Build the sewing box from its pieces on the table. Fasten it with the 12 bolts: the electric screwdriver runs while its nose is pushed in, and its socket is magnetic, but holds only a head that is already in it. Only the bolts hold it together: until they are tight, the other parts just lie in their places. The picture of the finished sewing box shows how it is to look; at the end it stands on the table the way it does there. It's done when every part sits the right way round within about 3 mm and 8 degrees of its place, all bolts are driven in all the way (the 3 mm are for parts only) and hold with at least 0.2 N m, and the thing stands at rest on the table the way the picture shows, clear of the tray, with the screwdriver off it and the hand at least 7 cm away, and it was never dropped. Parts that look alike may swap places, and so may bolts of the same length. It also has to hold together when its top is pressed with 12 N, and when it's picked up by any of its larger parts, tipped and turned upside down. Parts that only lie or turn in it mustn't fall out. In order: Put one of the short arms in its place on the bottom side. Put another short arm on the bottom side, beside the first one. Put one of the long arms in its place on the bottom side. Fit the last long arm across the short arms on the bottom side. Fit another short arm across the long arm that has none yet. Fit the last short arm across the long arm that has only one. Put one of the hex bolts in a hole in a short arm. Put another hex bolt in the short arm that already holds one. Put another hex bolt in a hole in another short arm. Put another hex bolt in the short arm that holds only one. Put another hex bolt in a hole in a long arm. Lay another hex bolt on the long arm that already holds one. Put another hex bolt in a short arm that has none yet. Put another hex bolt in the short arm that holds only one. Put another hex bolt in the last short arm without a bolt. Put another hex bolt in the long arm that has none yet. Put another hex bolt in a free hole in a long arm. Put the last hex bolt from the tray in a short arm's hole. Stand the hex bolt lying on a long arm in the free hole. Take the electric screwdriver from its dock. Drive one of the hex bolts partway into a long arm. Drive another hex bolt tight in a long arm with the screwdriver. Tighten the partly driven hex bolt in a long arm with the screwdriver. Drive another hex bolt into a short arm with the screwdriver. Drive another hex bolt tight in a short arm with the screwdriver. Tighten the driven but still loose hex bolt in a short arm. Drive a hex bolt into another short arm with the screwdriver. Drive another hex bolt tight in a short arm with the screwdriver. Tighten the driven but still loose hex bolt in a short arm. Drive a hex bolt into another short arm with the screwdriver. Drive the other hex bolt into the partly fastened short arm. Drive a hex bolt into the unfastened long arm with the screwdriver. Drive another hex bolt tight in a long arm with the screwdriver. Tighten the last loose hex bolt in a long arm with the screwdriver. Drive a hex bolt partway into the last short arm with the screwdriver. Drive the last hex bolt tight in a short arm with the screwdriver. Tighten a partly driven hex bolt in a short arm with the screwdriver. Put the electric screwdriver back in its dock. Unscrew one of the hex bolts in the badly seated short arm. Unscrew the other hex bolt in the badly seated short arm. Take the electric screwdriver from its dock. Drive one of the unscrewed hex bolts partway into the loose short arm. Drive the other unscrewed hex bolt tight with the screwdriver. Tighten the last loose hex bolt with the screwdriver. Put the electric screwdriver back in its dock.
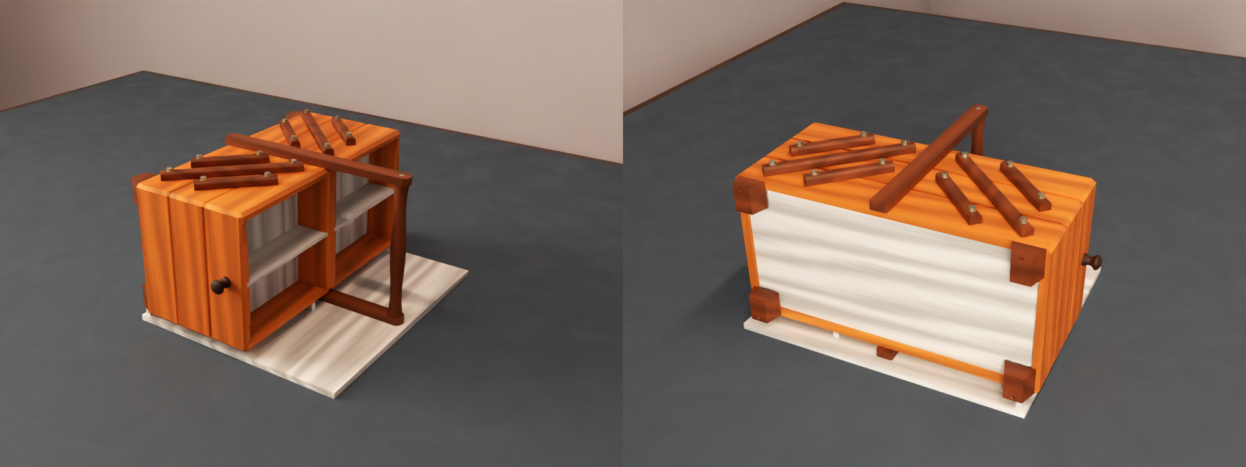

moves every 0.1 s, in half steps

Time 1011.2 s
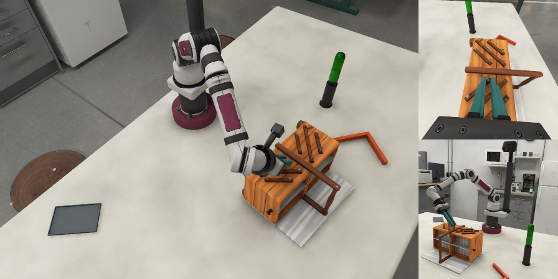C551 R545687380552572546566500425010

R500488500
R501478502498500501500
R505466504498498504500
R511456509497494512500
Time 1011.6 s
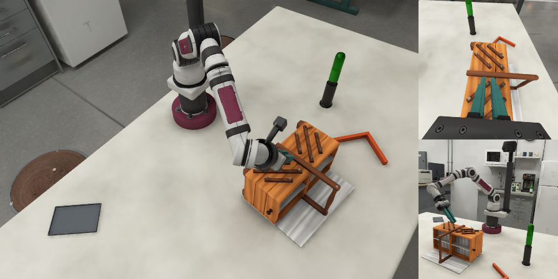C551 R545681381550573546567501426010

R518452519496490522500
R523454528493490532500
R526464533493490542500
R530472535492494547500
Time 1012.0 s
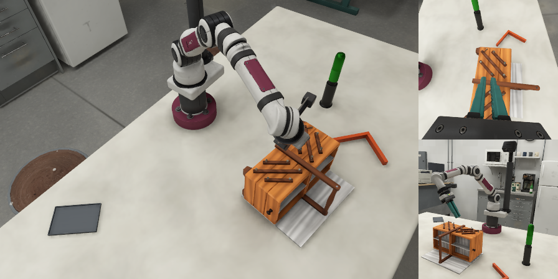C551 R551672387525586545570516430010

R531482537489500550500
R530488538486506549500
R527492537484510549500
R526494536481514548500
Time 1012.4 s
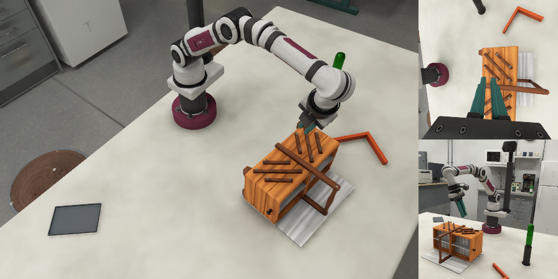C551 R557669395494594533557531424010

R526498533478518545500
R526504533476520542500
R526510533474522539500
R525514534470524537500
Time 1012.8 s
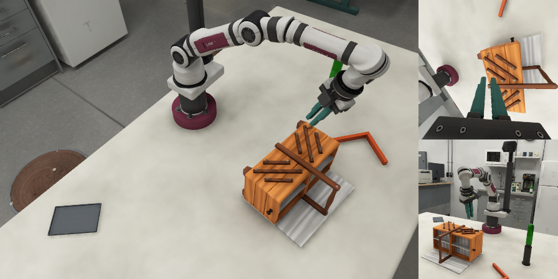C551 R563671402469593518533529410010

R523518535467524533500
R521524532465524530500
R520532528466524527500
R518540524470522524500
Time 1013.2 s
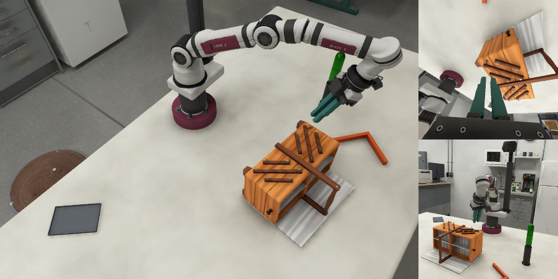C551 R567676409450587502512509401010

R512544523477518519500
R507540517482512513500
R505530506490506507500
R503518500
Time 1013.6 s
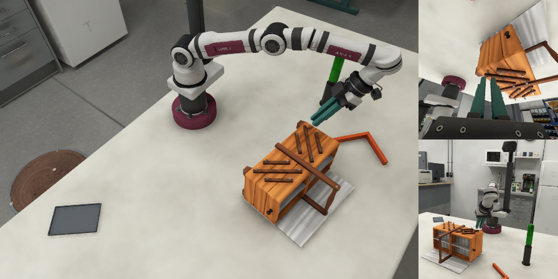C551 R569684411443582497504499400010

R502510499
R500502500500500500500
hold
hold
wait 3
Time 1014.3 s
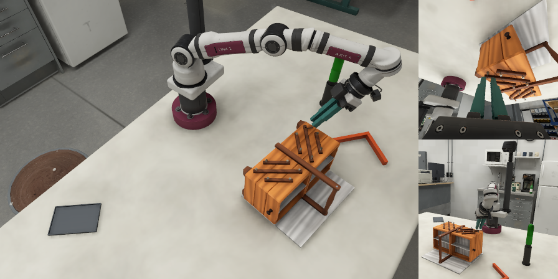C551 R569685411443582497504499400010

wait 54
R500502500
R496508501
R494514502501498502500
R492520503
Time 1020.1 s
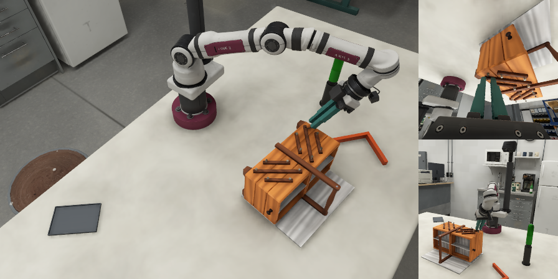C551 R568687412442582497504500400010

R494522505500498500500
R498516504
R501510502
hold
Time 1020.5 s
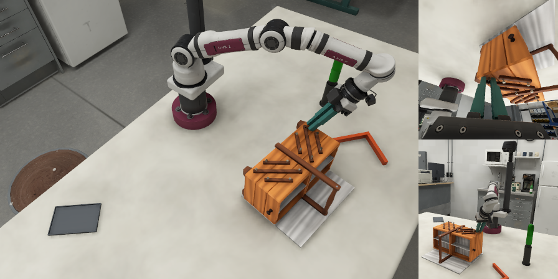C551 R567690412443582497505499400010

hold
R499502498499500498496
hold
R500502500
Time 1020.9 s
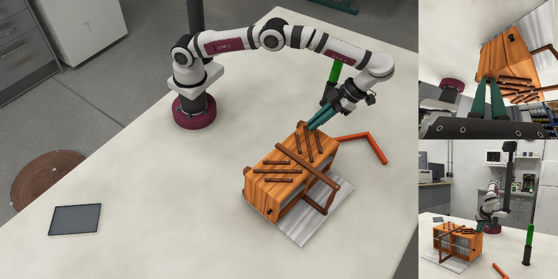C551 R567690412443582496505499400006

hold
R500502500500500500497
hold
hold
R500502500500500500504
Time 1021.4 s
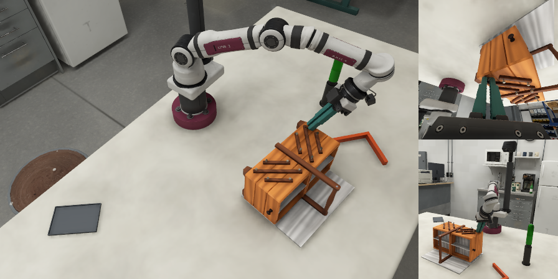C551 R567690412443582496505499400006

hold
hold
hold
hold
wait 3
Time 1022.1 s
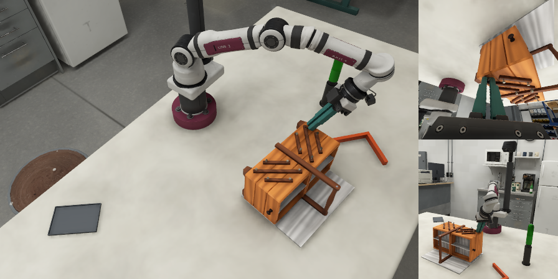C551 R567690412443582496505499400006

hold
hold
hold
hold
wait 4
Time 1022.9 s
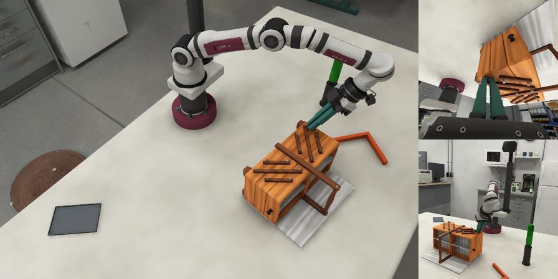C551 R567690412443582496505499400006

hold
hold
hold
hold
hold
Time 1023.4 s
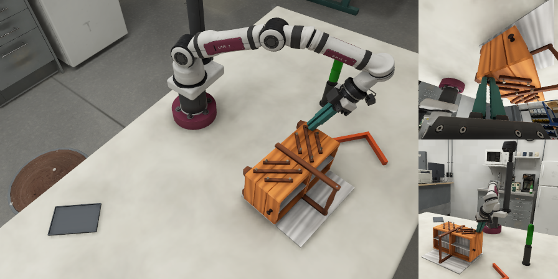C551 R567690412443582496505499400006

hold
hold
hold
hold
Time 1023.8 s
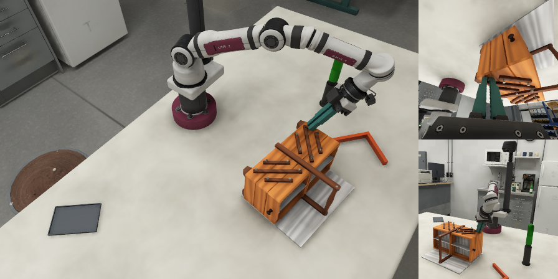C551 R567690412443582496505499400006

hold
R502500499
R502496499
R499490498502500499500
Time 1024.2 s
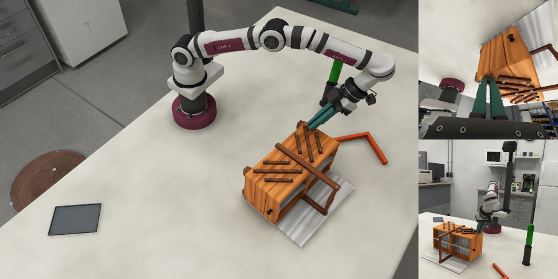C551 R567690412443582496505499400006

R499484498503498498500
R500478497509494496500
R500474497516492491500
R497476500524488482500
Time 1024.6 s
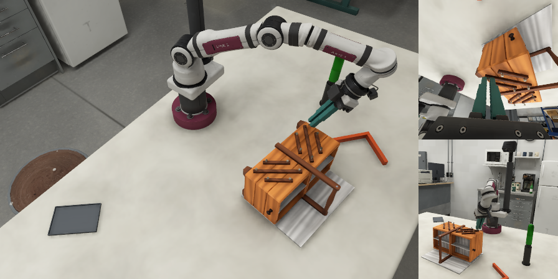C551 R567685412448585501510507401006

R494480499531484475500
R496484501535482470500
R498488501535484467500
R498492501535486463500
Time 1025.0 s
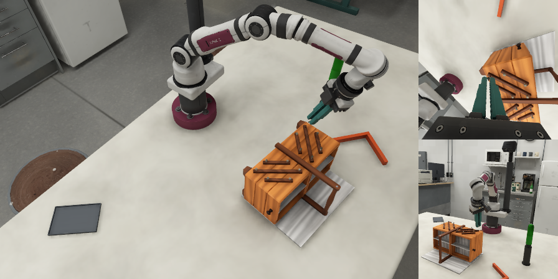C551 R566682412467592519526528408006

R497492502534490458500
R497492502530494456500
R498492501526500454500
R498492501524504451500
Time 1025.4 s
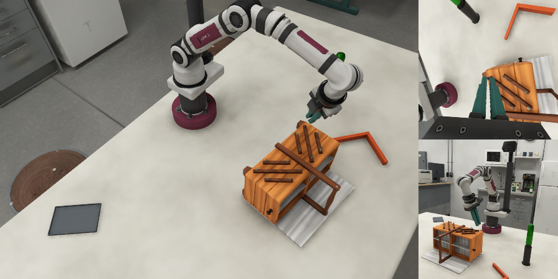C551 R566680412497592538541536416006

R496492501521510450500
R496492501518516453500
R497494502513522453500
R498496501507526455500
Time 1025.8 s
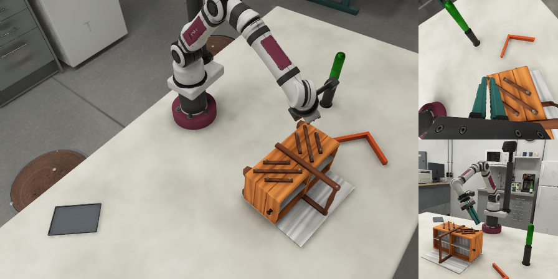C551 R565679413535582546542530414006

R500494500502532459500
R502494499499534464500
R502498499493536470500
R499500498488536477500
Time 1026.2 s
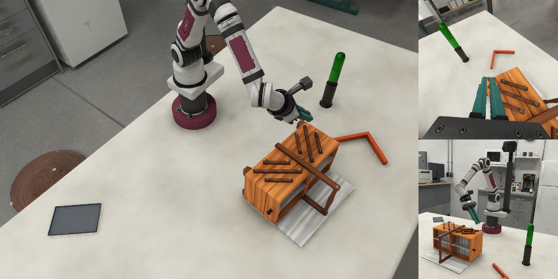C551 R564678412564570531525519405006

R498502497485534483500
R498506497485532489500
R496512498482530496500
R494518502483524500500
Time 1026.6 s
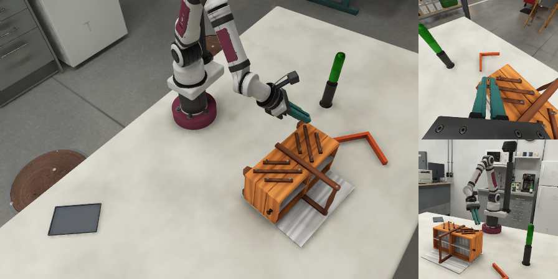C551 R564680412574567509506507400006

R494522505487518502500
R495522504492512503500
R496518501
R498512501500502503500
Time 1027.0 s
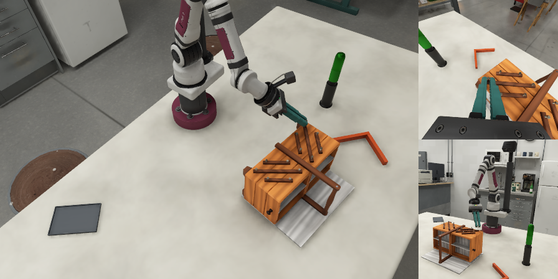C551 R562684413573569497496500400006

hold
hold
hold
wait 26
R500502497504500499500
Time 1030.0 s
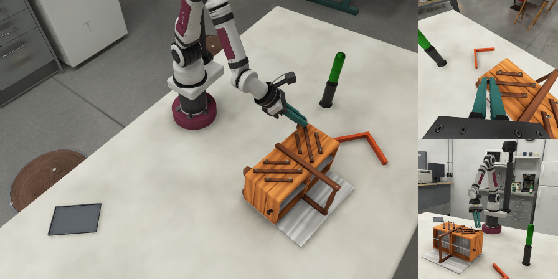C551 R562685413572569497496500400006

R501506494516500498500
R501508494520500498500
R498506497
R497504500
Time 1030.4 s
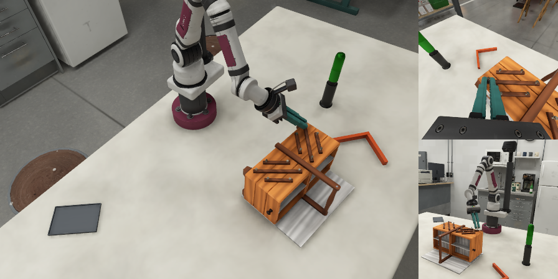C551 R562686412573568504496511401006

R500502500
hold
hold
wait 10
R500502500
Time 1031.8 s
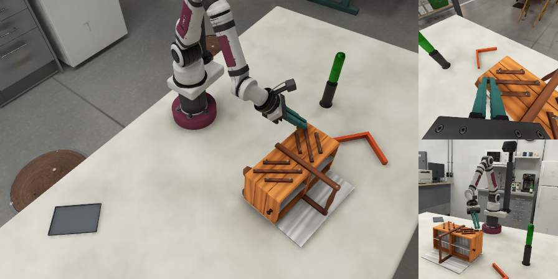C551 R562686412573568504496510401006

R500504500
R498508501
R498508501499500496500
R501506502498500494500
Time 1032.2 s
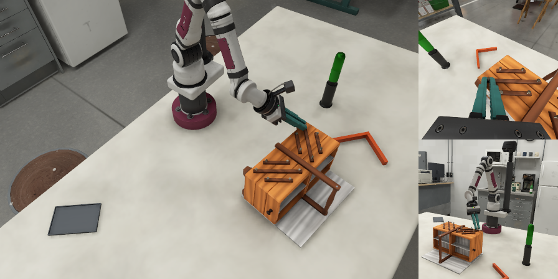C551 R562688412574567504496510401006

hold
R500502500
hold
hold
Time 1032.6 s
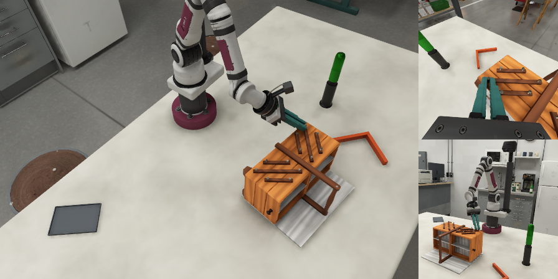C551 R562688412575566504496510401006

hold
hold
hold
hold
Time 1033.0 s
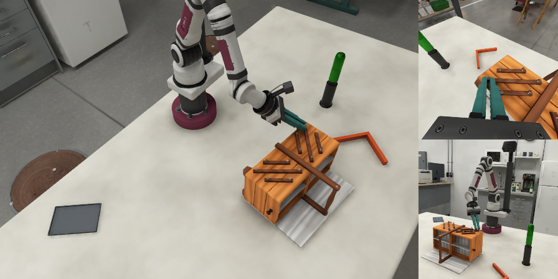C551 R562688412575566504496510401006

hold
hold
hold
hold
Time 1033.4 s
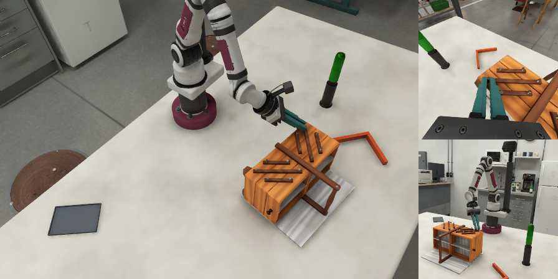C551 R562688412575566504496510401006

hold
hold
hold
R502500499500500503500
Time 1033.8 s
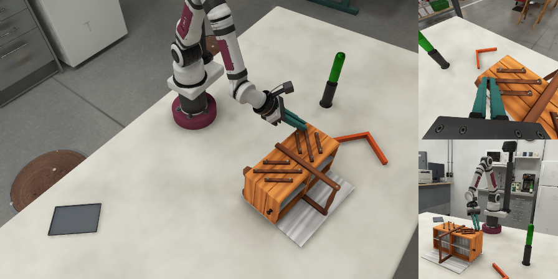C551 R562688412575567504496510401006

R503500500497500507500
R503500500497500507500
hold
R500500500
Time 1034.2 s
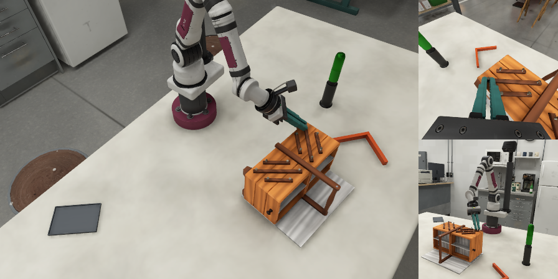C551 R563688412572569503496508400006

hold
hold
hold
hold
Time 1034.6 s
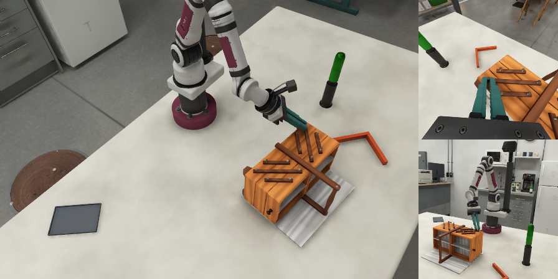C551 R563688412572569503496508400006

hold
hold
hold
hold
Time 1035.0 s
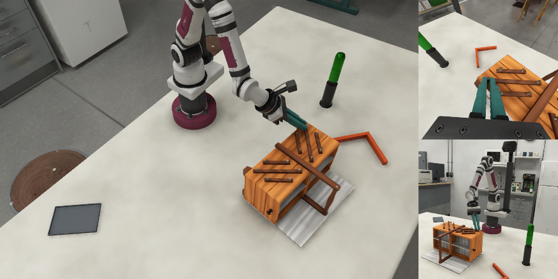C551 R563688412572569503496508400006

hold
hold
R500500500500500500515
R500500500500500500504
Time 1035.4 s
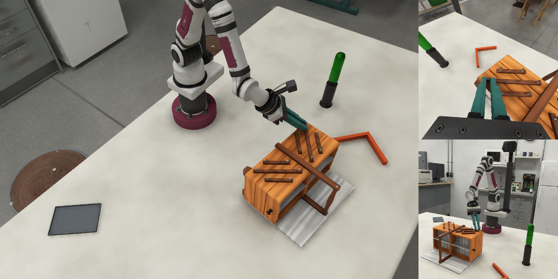C551 R563688412572569503496508400016

hold
hold
hold
hold
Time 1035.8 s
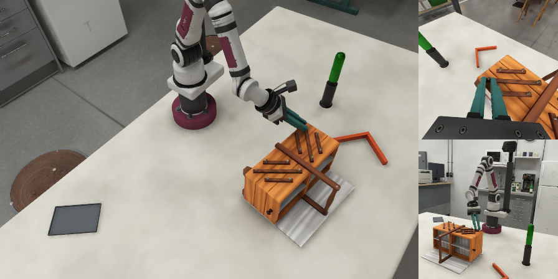C551 R563688412572569503496508400010

hold
hold
hold
hold
